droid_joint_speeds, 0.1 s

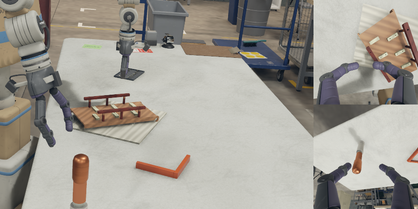R joints 127 64 -125 83 -69 8 20, 475 -522 255, 37 -1 -93, 2 100 0, 69, tips 0 -44 146, 0 42 147. L joints 103 39 -113 109 -72 3 -99, 373 278 129, 1 0 -100, 21 -98 0, 30, tips 0 23 130, 0 -23 131. Torso joints 502. Base. Camera 898 -1481 739, -20 91 -36, 96 25 9

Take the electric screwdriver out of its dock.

[0.01, 0.00, 0.01, -0.36, 0.07, 0.06, -0.23, 0.43, 0.000, 0.000, 0.000, 0.000, 0.000, 0.000, 0.01, 0.05, 0.00, 0.00, -0.01, 0.01, -0.05, 0.76, 0.000, 0.000, 0.000, 0.000, 0.000, 0.000, 0.000, 0.000, 0.000, 0.00]
